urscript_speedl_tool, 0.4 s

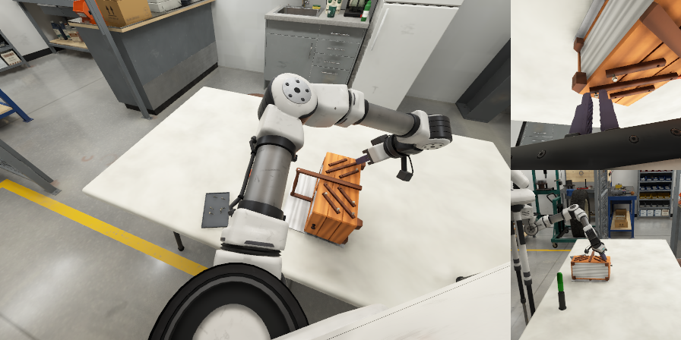R 364 477 459, -19 87 45, -92 0 -39, 11. Base. Head -16 49. Camera 660, 0 76 65, 100 0 0

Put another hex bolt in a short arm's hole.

speedl(in_tool([-0.049, 0.100, -0.029, -0.03, 0.11, -0.05]), a=5)
rq_move(227)
set_base([0.000, 0.000, 0.000])
set_head([0.00, 0.00])
